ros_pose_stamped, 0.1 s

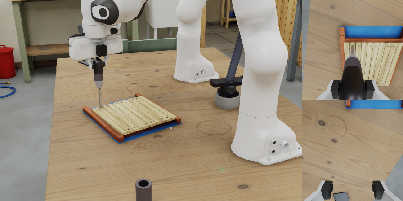R 440 -331 259, -5 14 -99, 93 36 0, 60. L 519 -24 207, 0 0 -100, -93 -36 0, 36. Camera 587 1299 625, -18 -90 -40, -98 21 -2
right_pose: {position: {x: 0.4398, y: -0.3307, z: 0.2589}, orientation: {x: -0.563, y: -0.823, z: -0.043, w: 0.061}}
right_gripper: {position: 0.0602}
left_pose: {position: {x: 0.5186, y: -0.0236, z: 0.2074}, orientation: {x: -0.824, y: 0.566, z: -0.002, w: 0.002}}
left_gripper: {position: 0.0358}

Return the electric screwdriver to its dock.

right_pose: {position: {x: 0.4398, y: -0.3308, z: 0.2589}, orientation: {x: -0.563, y: -0.823, z: -0.043, w: 0.062}}
left_pose: {position: {x: 0.5182, y: -0.0234, z: 0.2038}, orientation: {x: -0.824, y: 0.566, z: -0.003, w: 0.002}}
left_gripper: {position: 0.0000}
